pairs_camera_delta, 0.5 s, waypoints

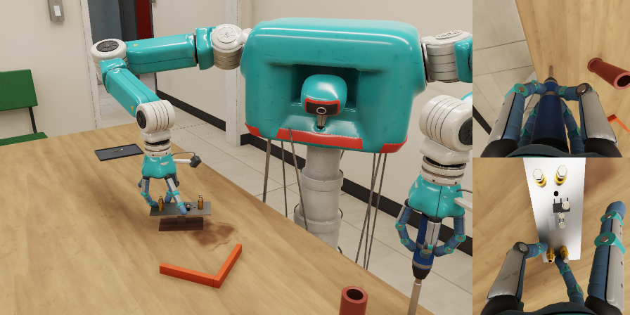R -183 105 1036, -1 92 38, -74 25 -62, 20, tips 0 -17 123, 94 0 111, 0 17 123, -94 0 111. L 308 146 693, -1 92 40, -36 37 -86, 22, tips 0 15 120, 18 0 121, 0 -20 122, -17 0 122. Base. Camera 1315, 1 -92 -38

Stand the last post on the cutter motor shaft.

R: position x=+1 y=-42 z=-18 grip=+1 thumb thumb_x=+0 thumb_y=+1 thumb_z=-1 index index_x=+3 index_y=+0 index_z=-3 middle middle_x=+0 middle_y=+0 middle_z=+0 ring ring_x=-2 ring_y=+0 ring_z=-3 | L: position x=+0 y=-41 z=-16 grip=-15 thumb thumb_x=+0 thumb_y=-24 thumb_z=-17 index index_x=-38 index_y=+3 index_z=-33 middle middle_x=-1 middle_y=+38 middle_z=-29 ring ring_x=+39 ring_y=+3 ring_z=-34
